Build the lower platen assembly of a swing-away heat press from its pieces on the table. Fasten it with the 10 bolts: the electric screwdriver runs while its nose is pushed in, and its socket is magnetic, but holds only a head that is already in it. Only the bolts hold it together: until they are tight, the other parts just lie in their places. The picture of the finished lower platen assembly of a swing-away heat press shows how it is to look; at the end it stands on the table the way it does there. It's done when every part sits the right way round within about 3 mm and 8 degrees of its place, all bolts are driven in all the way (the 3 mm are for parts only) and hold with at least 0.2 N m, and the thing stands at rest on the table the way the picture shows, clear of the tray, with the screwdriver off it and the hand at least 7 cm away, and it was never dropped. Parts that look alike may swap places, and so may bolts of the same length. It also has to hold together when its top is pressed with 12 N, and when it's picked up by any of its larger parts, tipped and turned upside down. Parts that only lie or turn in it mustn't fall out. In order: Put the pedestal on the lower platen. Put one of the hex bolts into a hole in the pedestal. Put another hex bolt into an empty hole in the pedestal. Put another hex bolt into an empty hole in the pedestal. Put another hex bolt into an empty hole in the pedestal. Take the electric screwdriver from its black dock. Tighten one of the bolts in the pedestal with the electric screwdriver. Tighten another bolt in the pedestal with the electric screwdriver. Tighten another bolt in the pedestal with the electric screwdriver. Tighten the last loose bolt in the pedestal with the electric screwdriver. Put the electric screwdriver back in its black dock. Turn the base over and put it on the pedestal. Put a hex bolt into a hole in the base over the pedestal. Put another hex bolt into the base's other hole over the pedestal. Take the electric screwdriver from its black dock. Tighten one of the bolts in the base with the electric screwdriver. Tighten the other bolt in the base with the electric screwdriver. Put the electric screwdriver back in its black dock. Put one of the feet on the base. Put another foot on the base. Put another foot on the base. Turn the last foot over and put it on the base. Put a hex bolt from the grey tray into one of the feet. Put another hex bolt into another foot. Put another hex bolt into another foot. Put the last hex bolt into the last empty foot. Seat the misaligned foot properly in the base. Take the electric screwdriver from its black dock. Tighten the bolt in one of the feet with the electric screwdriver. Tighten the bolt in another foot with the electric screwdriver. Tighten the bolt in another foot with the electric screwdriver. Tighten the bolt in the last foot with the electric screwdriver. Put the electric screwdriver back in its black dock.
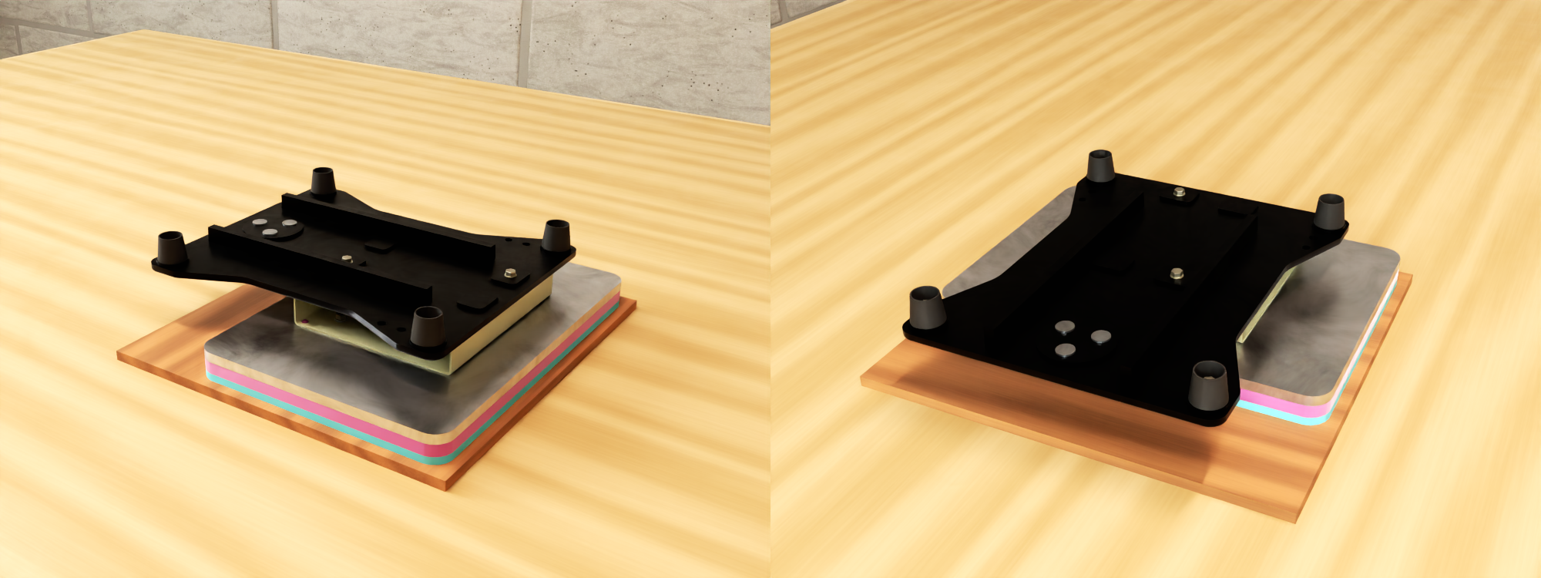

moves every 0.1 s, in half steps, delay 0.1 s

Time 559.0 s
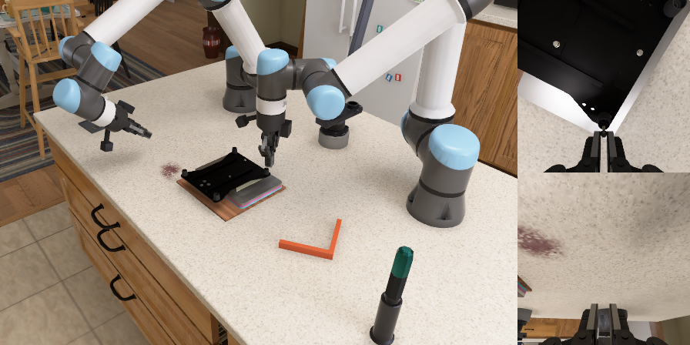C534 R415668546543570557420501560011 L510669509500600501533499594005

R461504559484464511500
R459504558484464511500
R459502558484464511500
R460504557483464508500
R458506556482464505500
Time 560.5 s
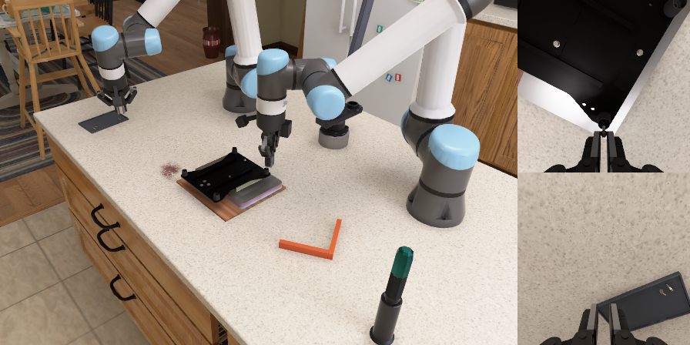C534 R383672594492595529405501468011 L511669509500600501533499594005

R461504553485466494500
R462508551485466494500
R467510545488466493500
R475512537490466493500
R485514524490466493500
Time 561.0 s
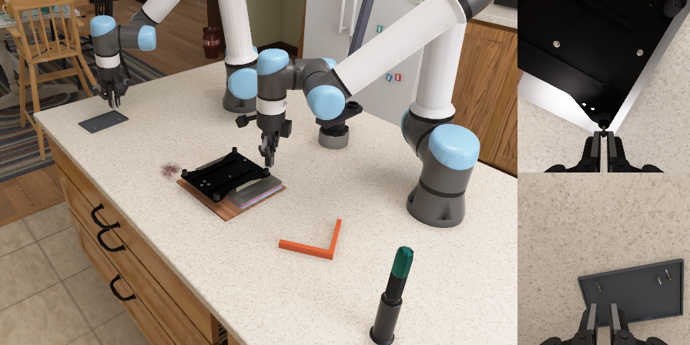C534 R374674607492599513420501440011 L511669509500600501533499594005

R493518512491464492500
R498520505492466492500
R501520503494468493500
R503518499494470493500
R501516498496476494500
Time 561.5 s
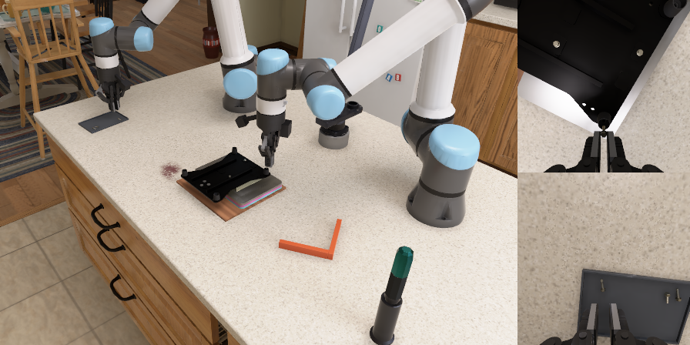C534 R373679610497600503443501418011 L511669509500600500533500594005

R500512500498482495500
R500508500497486497500
R500504500499492497500
hold
hold
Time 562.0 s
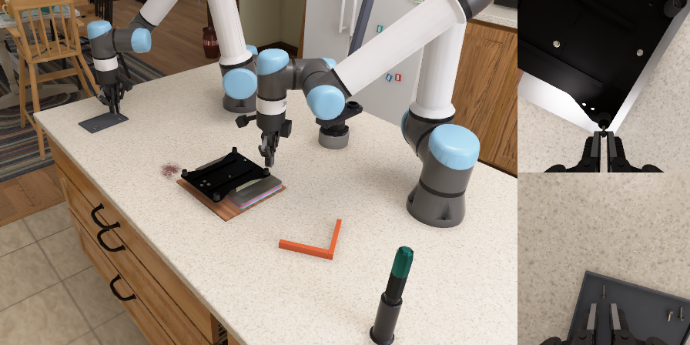C534 R373681610501600501455501411011 L511669509500600500533500594005

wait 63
R500502500
R502510501 L500504500
R502522501500504500500 L500512500
R500524500 L500514500
R500518500 L500512500
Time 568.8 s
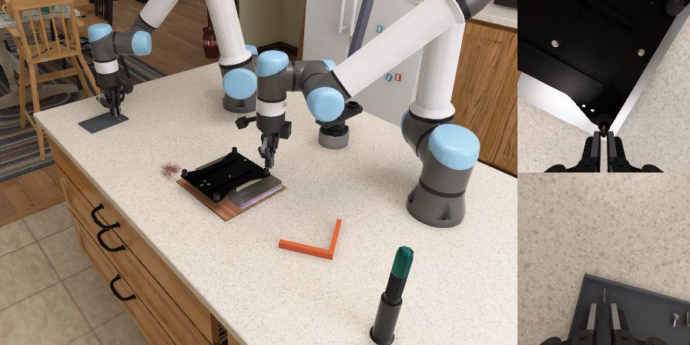C534 R373684610501600501453501411011 L510670509500600500533499594005

R500512500 L500508500
R500510500 L500506500
L500504500
hold
R500502500
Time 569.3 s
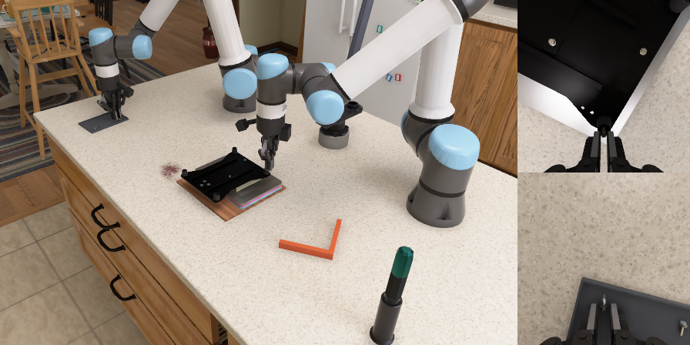C534 R373687610500600501453501412011 L510672509500600500533500594005

R500502500498500499489
hold
hold
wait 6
R494498504
R486496507
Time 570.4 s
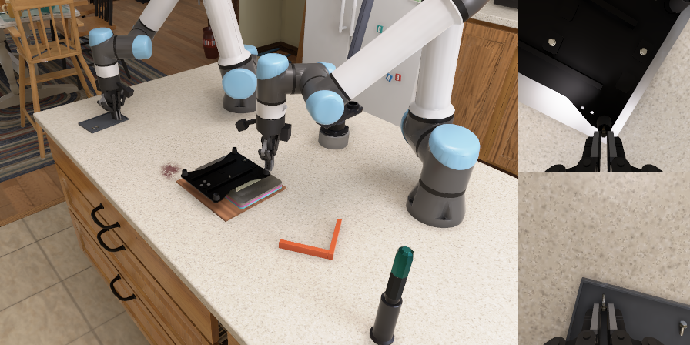C534 R373687610501600500453500412006 L510672509500600500533500594005

R483498508
R486500507
R491502505
R497502503502500501514
R499502502502500501506
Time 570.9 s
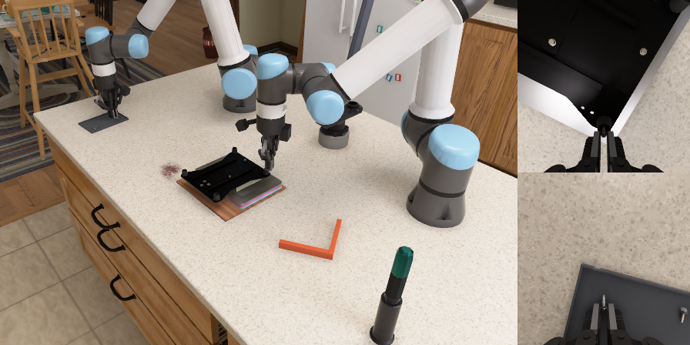C534 R370687612501600500453500412006 L510672509500600500533500594005

hold
hold
hold
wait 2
R501490498
R503480497500500500503
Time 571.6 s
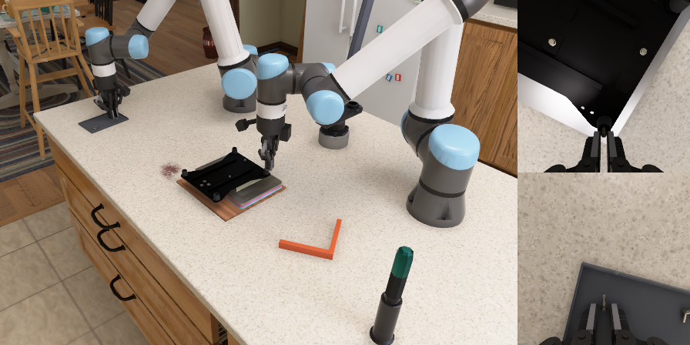C534 R370687612501600501453501412012 L510672509500600500533500594005

R511476494500500500503
R520482489500500500496
R520484489
R517490492
R511494494
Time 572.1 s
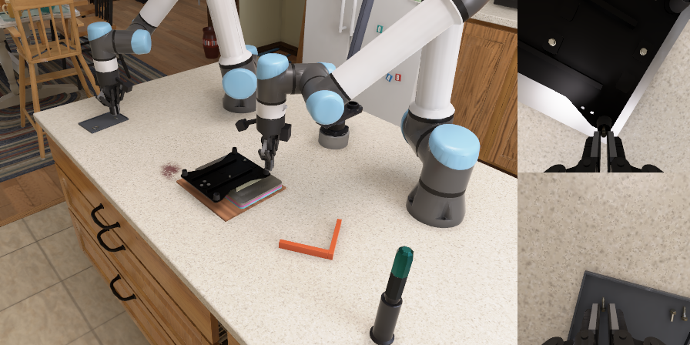C534 R373682610500600501453501412009 L510672509500600500533500594005

hold
hold
hold
hold
hold
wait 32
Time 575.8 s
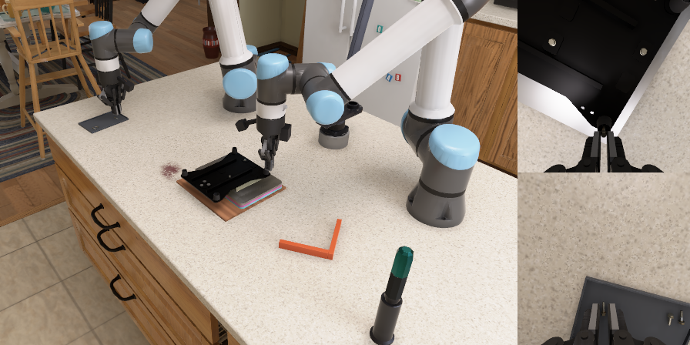C534 R375681609500600501453501412009 L510672509500600500533500594005

hold
hold
hold
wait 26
R500508500 L500502500
R502520501 L500500500
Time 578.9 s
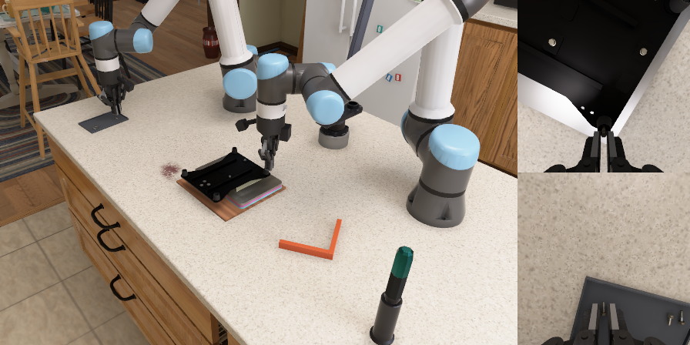C534 R375681609500600501453501412009 L510672509500600500533500594005

R502524501 L499500502
R500520500
R500514500 L497500501
R500510500 L498502499
R500506500 L500504500
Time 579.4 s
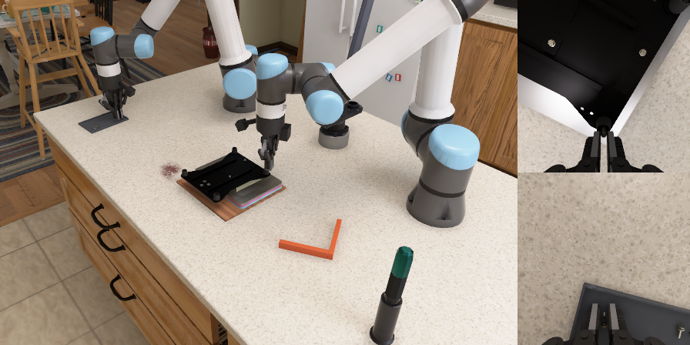C534 R375686609501600501453501412009 L510672509500600500533500594005

hold
R500502500 L500504500
hold
L500500500
hold
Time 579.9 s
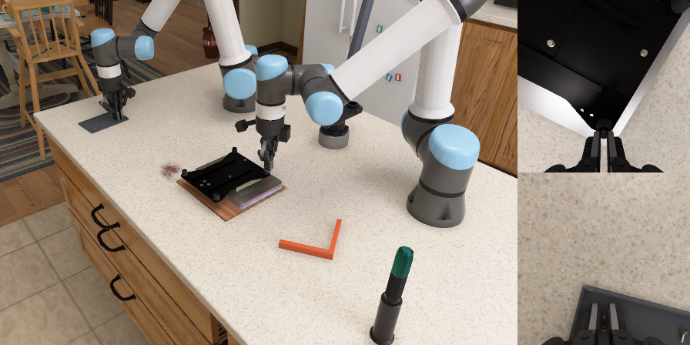C534 R375687609500600501453501412009 L510672509500600500533500594005

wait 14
R500500500500500500491
hold
hold
hold
L502498501500500500514
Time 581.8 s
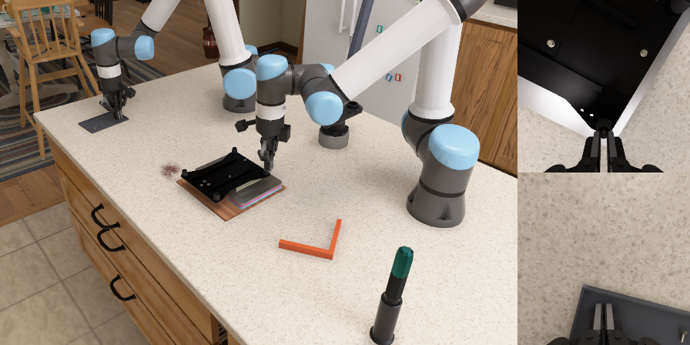C534 R375687609500600501453501412002 L510672509500600500533500594005

L502498501500500500506
L500500500
hold
hold
hold
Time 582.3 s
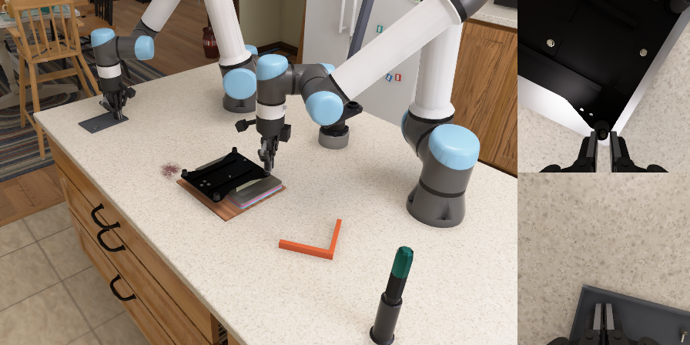C534 R375687609500600501453501412002 L510672509500600500533500594012

R500494500 L500494500
R500476500 L502474501
R502456496500502500500 L500454496
R507446484501510503500 L487440481
R517450470505520509500 L471438461
R527470457508528512500 L455448439
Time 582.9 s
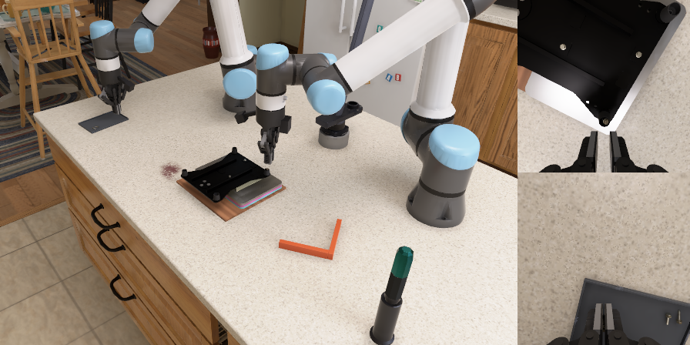C534 R375679608499600501450500413002 L509664507500600500533500594012

R531488448508532512500 L442458424
R534496447510532511500 L438466418
R536494448510532511500 L438466418
R537496446511532509500 L437466420
R536498448511534509500 L434468421500500500504
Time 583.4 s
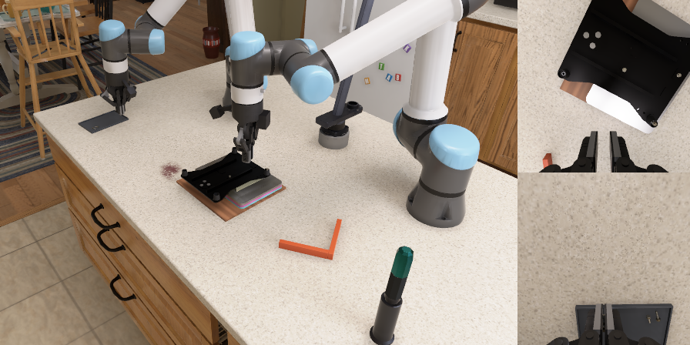C534 R384674595489599512428500431002 L494652488500600501533499594012

R535498450512534507500 L434474427
R536498448514534508500 L438490442
R536496448515534506500 L450518474497500501497
R536496448513534506500 L466540498
R534496447513534506500 L478540510
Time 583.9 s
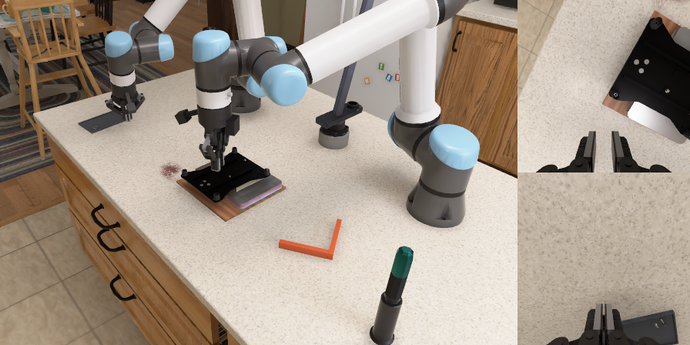C534 R394673579487595529408500460002 L477649472501600501533499594012

R532496446515532505500 L487530510
R532496446516534503500 L495514507
R534496447514534502500
R536494448515534500500 L499500502
R534492447515534500500
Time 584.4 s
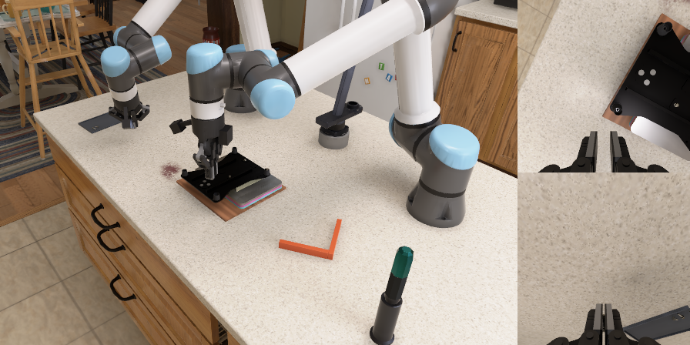C534 R402672566494590544401500487002 L474654474500600500533500594013

R534494447516534498500
R536496448515534496500
R537496446515536496500
R535496445515536496500
R535496445516534494500
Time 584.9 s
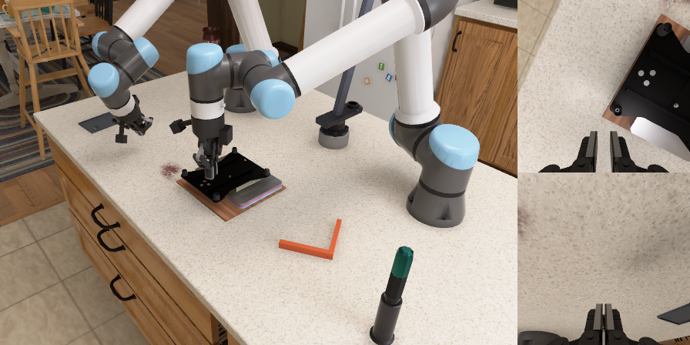C534 R412671551510582556402499518002 L474654474500600500533500594013

R535494445514534493500
R535494445514536493500
R535496445515536491500
R536496448514534489500
R536496448512536488500
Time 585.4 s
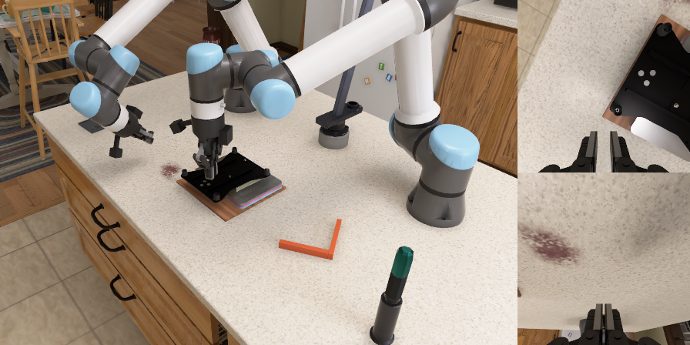C534 R421669536532573561412498548002 L474654474500600500533500594013

R537498446512536488500
R538498444512536488500
R536496444510536487500
R536494444509536484500
R533496445509536484500
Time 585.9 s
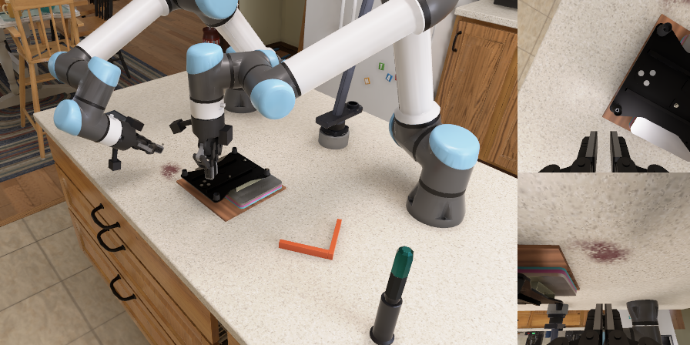C534 R431668521557562554432499573002 L474654474500600500533500594013

R534496443509536484500
R533496445507536484500
R535496445505536485500
R533494445505536485500
R534492443503536484500
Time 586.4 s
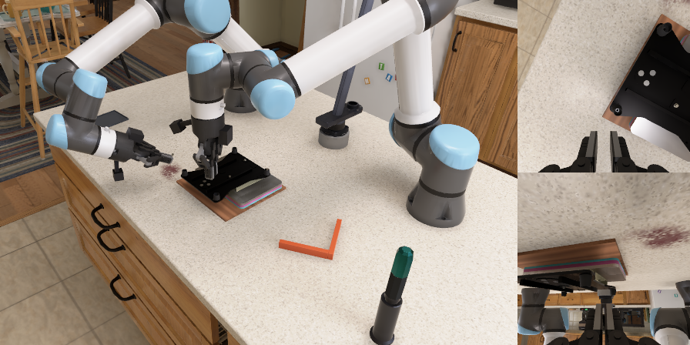C534 R441666506578549537458499591002 L474654474500600500533500594013

R533494440503538484500
R533494440501538483500
R535494441501536483500
R537494442499536482500
R537494446499538482500
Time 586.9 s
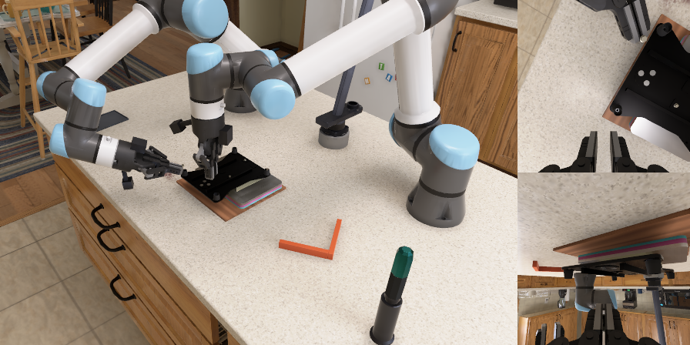C534 R451665490592536512488498599002 L474654474500600500533500594013

R538496453496538483500
R546496461496536485500
R547498473495532487500
R542498479496528489500
R533500484495524491500
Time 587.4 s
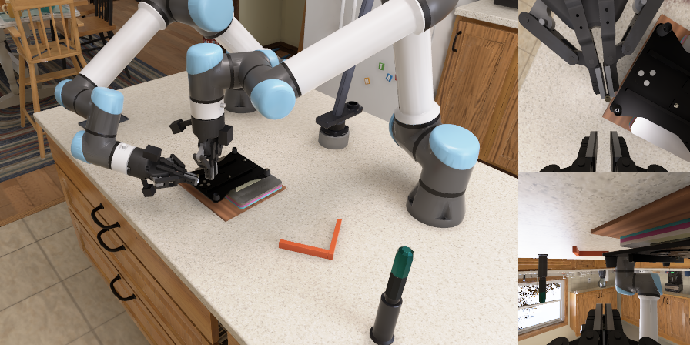C534 R463664478596522482519499598002 L474654474500600500533500594013

R526500490496518494500
R516500494497512497500
R506500496
hold
R500498500500502500500
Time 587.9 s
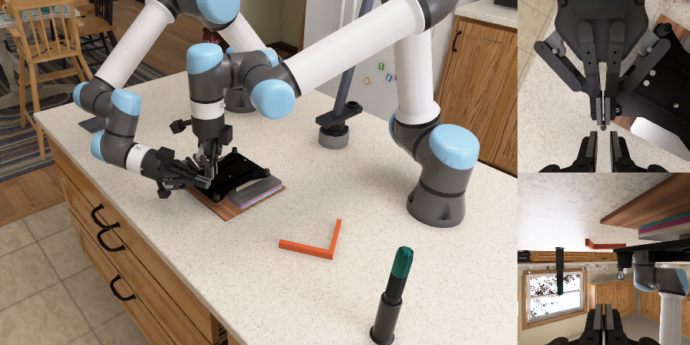C534 R469664476594517469531499595002 L474654474500600500533500594013

hold
hold
hold
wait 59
L501502498
L501508498
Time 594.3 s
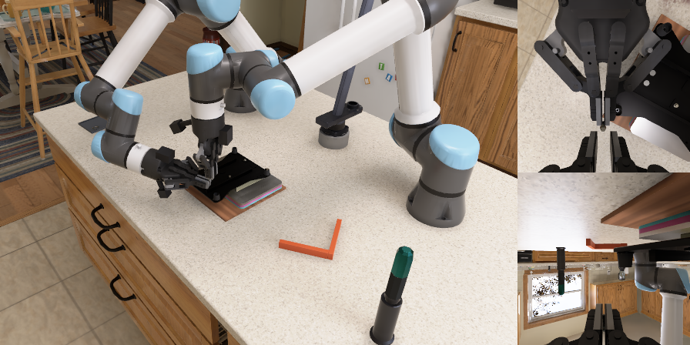C534 R469664476593517468532499595002 L474654474500600500533500594013

L501512498
L500512500
L500508500
L500504500
L500502500
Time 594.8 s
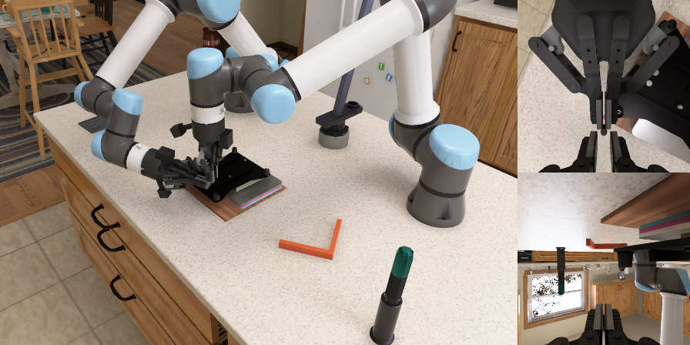C534 R469664476593517468532499595002 L474657474500600500533500594013

L500502500
hold
hold
L500500500500500500487
hold
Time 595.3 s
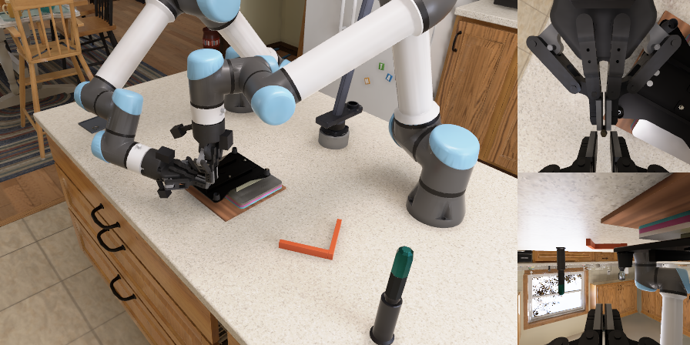C534 R469664476593517468532499595002 L474657474500600500533500594013

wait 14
R500500500500500500514
R500500500500500500504
hold
hold
hold
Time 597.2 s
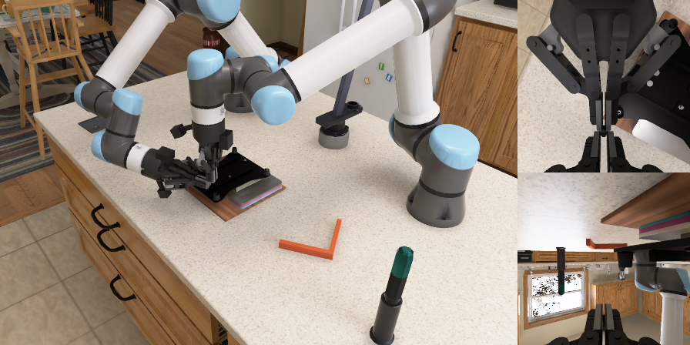C534 R469664476593517468532499595003 L474657474500600500533500594005

hold
hold
hold
R490500502 L499492502
R472500509 L500474504
R452500520499500502500 L506468522
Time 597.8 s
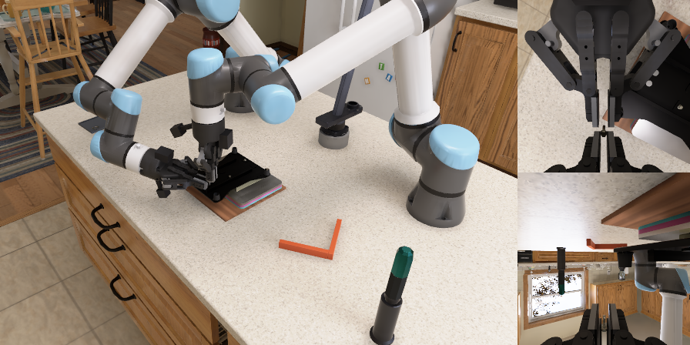C534 R468664476593517468532499595010 L474656474500600500533500594005

R436498535502500505500 L512484553
R426502553503500512500 L515504581
R424508569506502520500 L519512596
R426512579509502524500 L523514602
R427508582510502526500 L523514602
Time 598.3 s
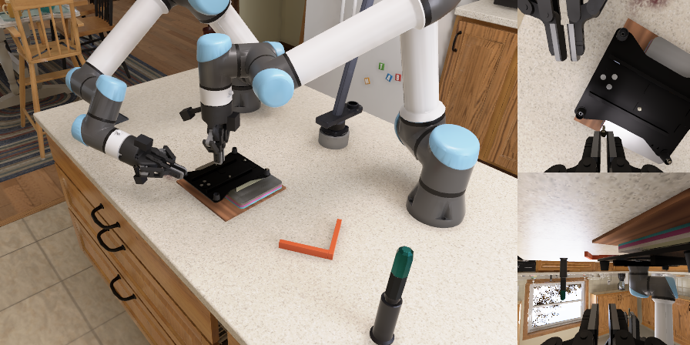C534 R450665490591528468534500594010 L478655492500600500533500594005

R429506582510500526500 L521512601
R429506582509500528500 L521510601
R428506584509502528500 L521510601
R428506584510502526500 L521510601
R428508584510500526500 L517514595
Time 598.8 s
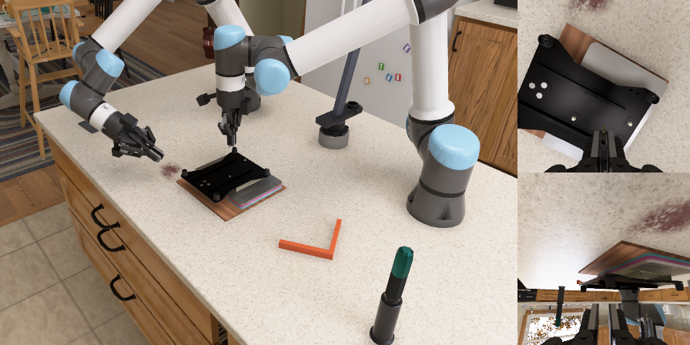C534 R430666513581551469536500593010 L485658520500600499533500594005

R426508583509500528500 L510520581
R424508583511502529504 L505530557
R428506580512502527500 L499540526
R427506582512500527496 L495542507
R428508580510500526500 L494534499
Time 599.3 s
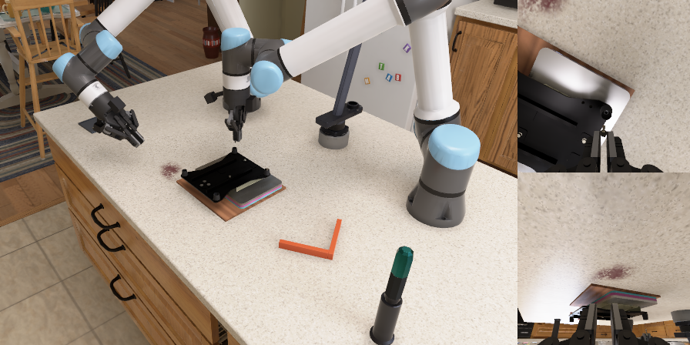C534 R411668536566571474537500593014 L487666536501600500533500594005

R427510582512502527500 L496520500
R426506583512502527500
R426506583512502527500
R428508580512500527500
R425508581512500527500
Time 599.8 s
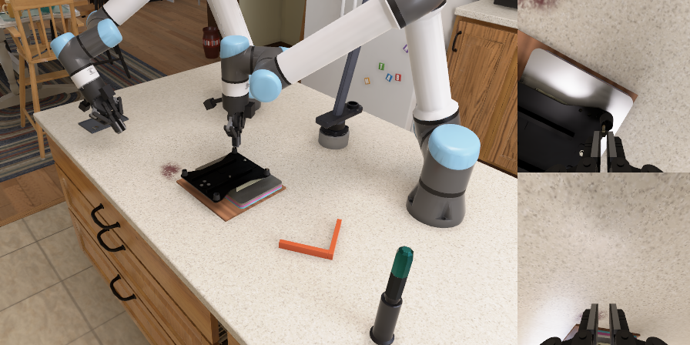C534 R391670558546586480539500592011 L486669536500600500533500594005

R427508582512502527500
R429508582512502527500
R431506583512502527500
R429508582512502527500
R430514574512502527500
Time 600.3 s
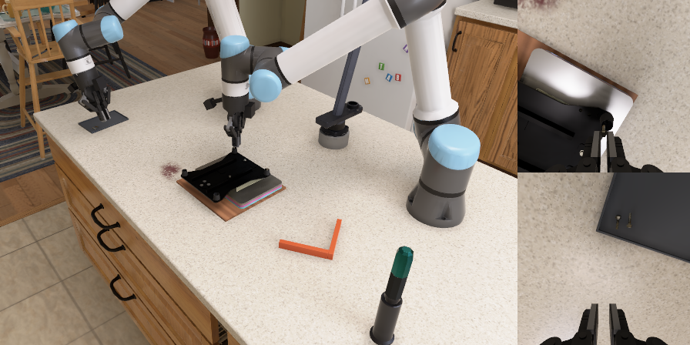C534 R372672581524596489541500591011 L486669536500600500533500594005

R444524558512502527500
R468534534513502525500
R486536516510502522500
R496530505508502517500
R500520500506500511500
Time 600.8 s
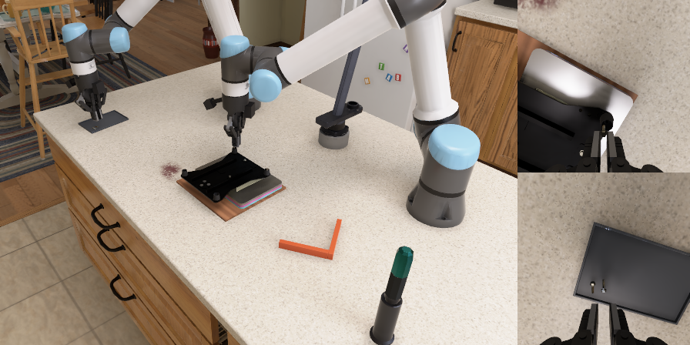C534 R362680593504600498543500590011 L486669536500600500533500594005

R501510498
hold
hold
hold
hold
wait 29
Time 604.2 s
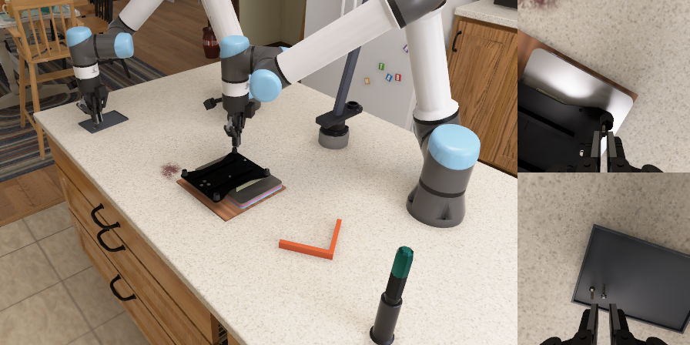C534 R362681593500600501543499590011 L486669536500600500533500594005

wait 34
R500502500499500497500 L499502502
R500504500497502492500 L500508504
R498506499495502487500 L502512505
R496506500490500483500 L501512503
R496506500489500480500 L500510500
R496506500491500481500 L500508500
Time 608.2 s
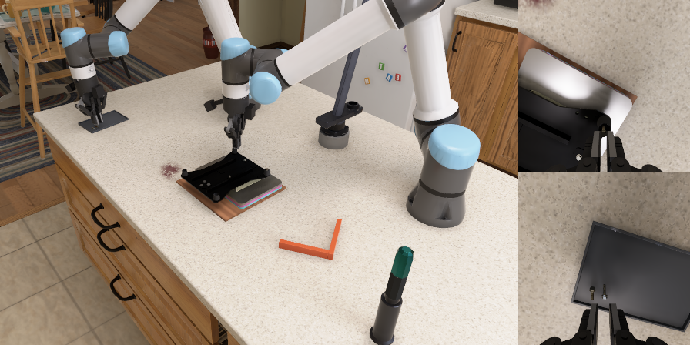C534 R362683593509600496544499590011 L486671536500600500533500594005

R497506501492500483500 L502506501
R497506501493500486500
R497508501496502489500
R499510502
R502512501
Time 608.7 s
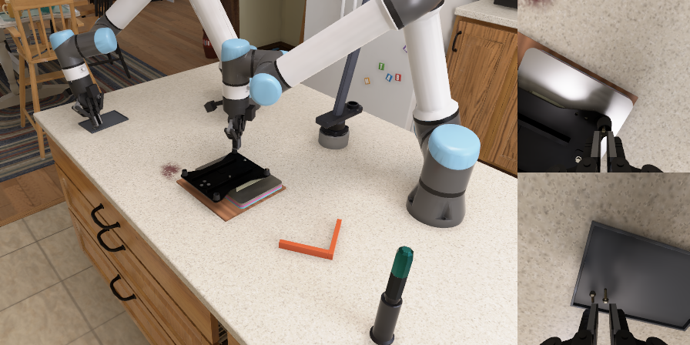C534 R361684593523597489544499590011 L486672536500600500533500594005

R500510500
R500508500
hold
R500506500
hold
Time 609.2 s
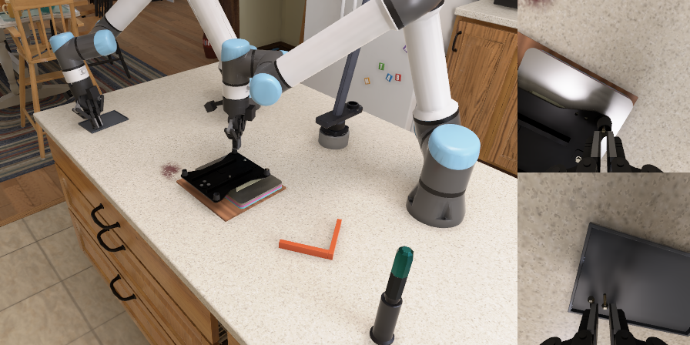C534 R361686593523597489544499590011 L486672536500600500533500594005

R500506500500500500489
hold
hold
hold
hold
